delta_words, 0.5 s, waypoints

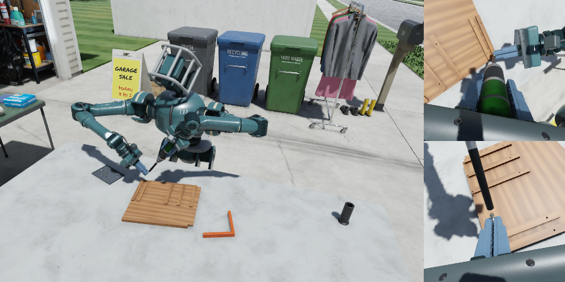R -288 839 1096, 68 70 -20, -27 0 -96, 2. L -175 688 1062, -55 82 15, -57 -50 65, 35. Base. Camera 930, 2 51 86, 100 -4 0

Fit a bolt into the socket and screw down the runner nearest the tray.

R right 6 up 8 near 2 tipleft 1 close 2 L up 1 away 1 tipaway 0 close 35 B500500500
